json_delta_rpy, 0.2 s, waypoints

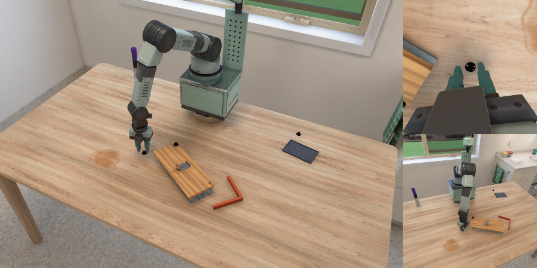R 428 -139 36, 0 0 -100, 30 -95 0, 30. Camera 1369 608 1160, -68 -32 -66, -44 90 1

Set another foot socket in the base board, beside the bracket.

{"arm": {"position": {"x": 0.1, "y": 0.9, "z": -5.2}, "rotation": {"roll": -0.1, "pitch": 0.0, "yaw": 0.1}}}
